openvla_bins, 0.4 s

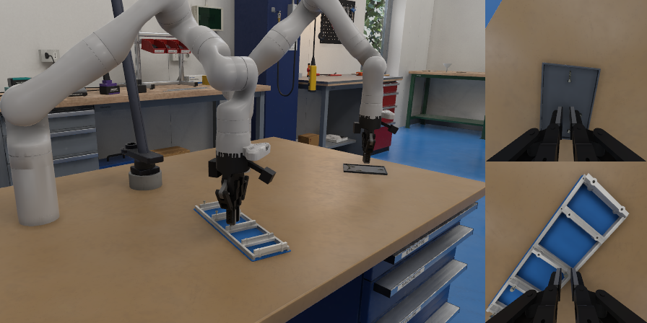R -22 115 919, -1 96 27, -40 24 -89, 14. L 442 -21 1441, -1 96 26, -11 26 -96, 10. Camera 408, 1 -96 -26

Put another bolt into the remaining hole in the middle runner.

113 114 120 128 93 118 42 113 128 142 128 133 129 30
